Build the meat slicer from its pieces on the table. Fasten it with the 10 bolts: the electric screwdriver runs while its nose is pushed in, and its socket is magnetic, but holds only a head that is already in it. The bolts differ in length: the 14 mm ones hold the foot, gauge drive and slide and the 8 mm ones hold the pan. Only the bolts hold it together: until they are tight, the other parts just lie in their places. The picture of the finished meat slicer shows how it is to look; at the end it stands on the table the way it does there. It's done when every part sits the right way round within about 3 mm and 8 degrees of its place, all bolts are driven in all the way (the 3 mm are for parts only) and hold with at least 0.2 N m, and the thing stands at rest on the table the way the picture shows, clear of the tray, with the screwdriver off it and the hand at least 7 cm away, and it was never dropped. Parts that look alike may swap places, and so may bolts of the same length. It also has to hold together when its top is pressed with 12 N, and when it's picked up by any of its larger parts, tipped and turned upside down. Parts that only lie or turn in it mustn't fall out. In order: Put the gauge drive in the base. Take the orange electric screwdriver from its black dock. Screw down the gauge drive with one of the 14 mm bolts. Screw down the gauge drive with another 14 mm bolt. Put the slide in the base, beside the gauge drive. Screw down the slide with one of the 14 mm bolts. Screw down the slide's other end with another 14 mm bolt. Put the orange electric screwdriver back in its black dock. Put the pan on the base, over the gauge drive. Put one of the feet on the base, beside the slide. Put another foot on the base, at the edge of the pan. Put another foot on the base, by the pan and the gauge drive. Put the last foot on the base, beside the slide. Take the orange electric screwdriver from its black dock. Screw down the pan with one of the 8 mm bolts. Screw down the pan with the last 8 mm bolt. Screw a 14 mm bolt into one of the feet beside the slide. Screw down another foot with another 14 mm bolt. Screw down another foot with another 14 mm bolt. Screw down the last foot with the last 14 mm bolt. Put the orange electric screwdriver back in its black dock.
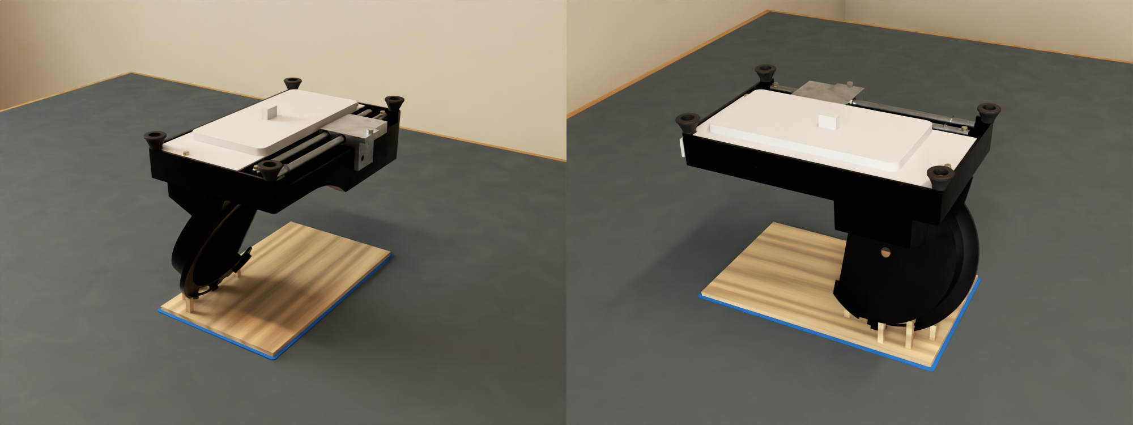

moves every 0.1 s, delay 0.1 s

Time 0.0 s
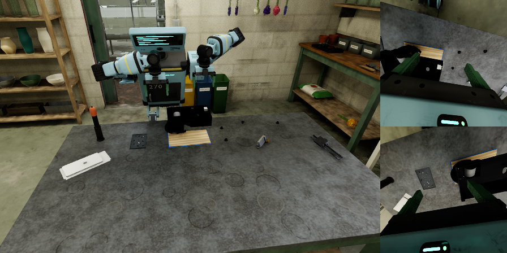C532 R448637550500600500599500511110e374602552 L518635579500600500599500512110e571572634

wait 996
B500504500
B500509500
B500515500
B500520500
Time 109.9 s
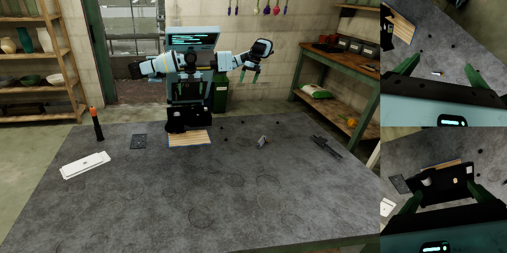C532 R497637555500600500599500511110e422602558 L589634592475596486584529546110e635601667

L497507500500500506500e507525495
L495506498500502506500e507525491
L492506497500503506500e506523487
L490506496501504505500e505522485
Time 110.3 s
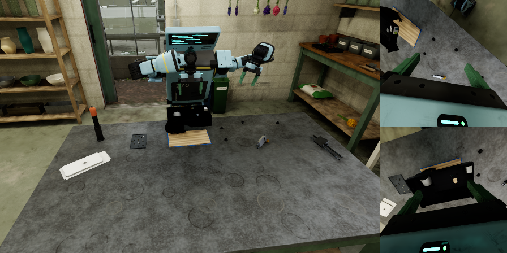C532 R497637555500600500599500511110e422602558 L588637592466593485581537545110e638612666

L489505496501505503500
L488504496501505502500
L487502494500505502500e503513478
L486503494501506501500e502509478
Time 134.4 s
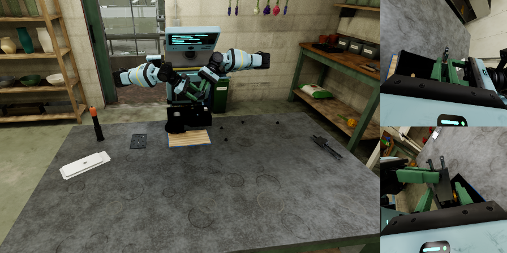C532 R507629534579561507475543413047e396615562 L511623531460562432421440492012e607599591

R501500501500500500461
hold
hold
R500500500
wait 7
L500500500500500500514
L500500500500500500508
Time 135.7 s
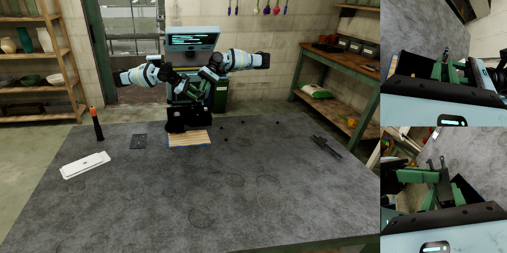C532 R507629534579561507475543413037e396615562 L511623531460562432421440492014e607599591

L500500500500500500510
hold
L501500501
L503497504
L505494507
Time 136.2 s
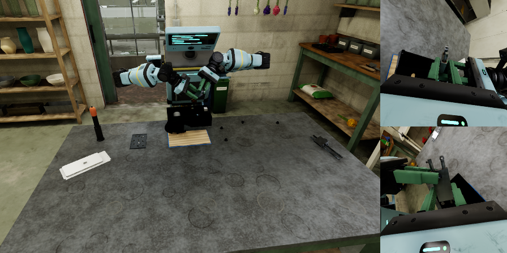C532 R507630534579561507475543413037e397615562 L512623531460562432421440492021e607599591

L506491510
L506489511
L505491509
L503495506e503494505
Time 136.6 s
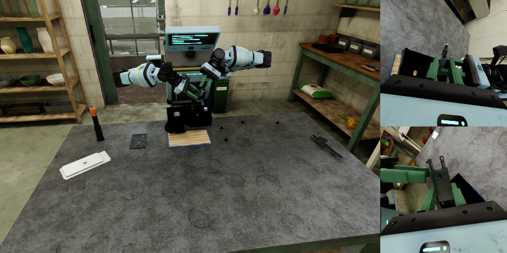C532 R508629534579561507475542413037e397615562 L514619535460562432421440492024e609597593

hold
hold
hold
hold
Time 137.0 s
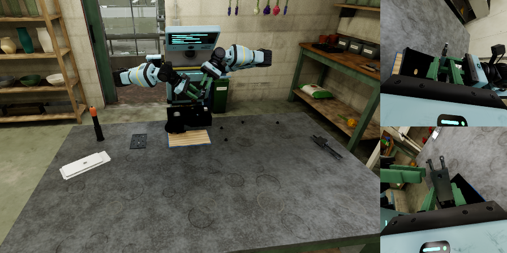C532 R507630534579561507475543413037e396614562 L515618536460562432421440492024e610596595

hold
hold
hold
R500499500
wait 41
L501500500500501499500
L505502500500502498500
L510504499501503497500
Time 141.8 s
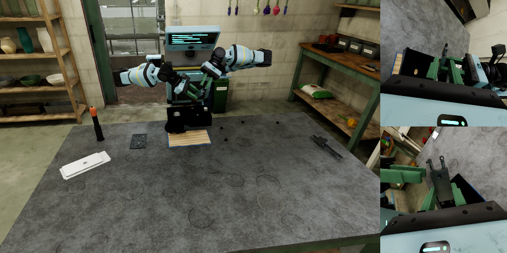C532 R508629534579561507475542413037e397614562 L515618536460562433420440492024e610596595

L518507498502506494500
L525509496502509491500
L531511495503511490500
R500500500 L535512495504512489500
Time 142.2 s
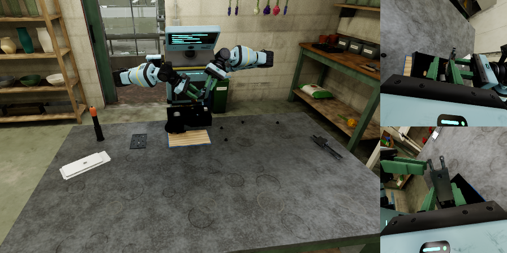C532 R507629534579561507475542413037e397614562 L522621535460567437415448498024e615598598

R500502500497497501500 L536513497503513488500
R500504501492493503500 L536514497503513489500
R501506501487489506500 L536513496504513489500
R502508501482484508500 L535512496504514489500e507506509
